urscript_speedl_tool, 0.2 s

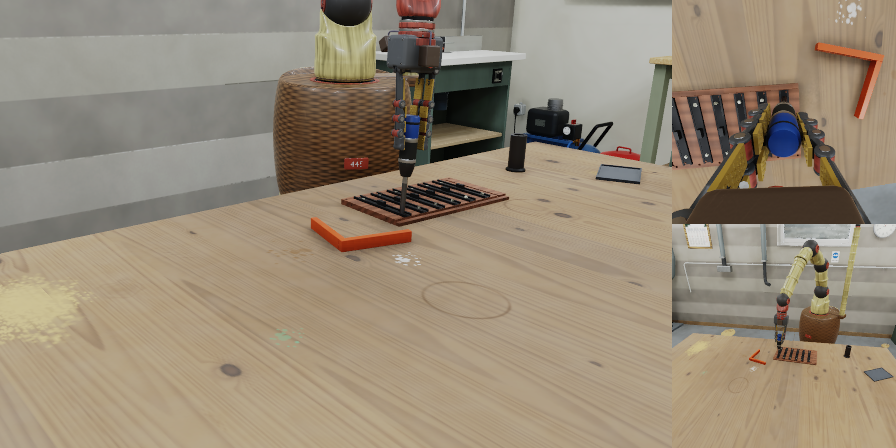R 136 235 1196, -3 100 -8, -80 -7 -59, 31. Base. Camera 389, 0 32 95, 100 -2 0

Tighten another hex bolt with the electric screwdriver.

speedl(in_tool([0.002, -0.075, -0.007, -0.48, 0.01, -0.02]), a=5)
rq_move(255)
set_base([0.000, 0.000, 0.00])
